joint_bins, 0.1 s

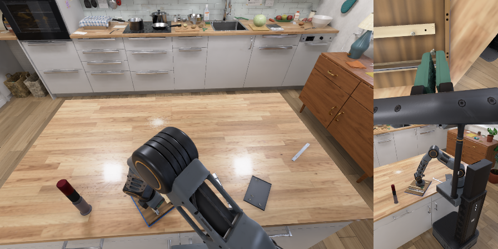R joints -47 48 108 -27 37 118, 369 256 75, 9 -30 -95, -74 -66 14, 6. Torso joints 555. Base. Camera 23 161 829, 73 -5 -68, -7 -100 0

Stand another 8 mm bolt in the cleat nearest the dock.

124 129 122 132 127 136 1 128 128 128 128
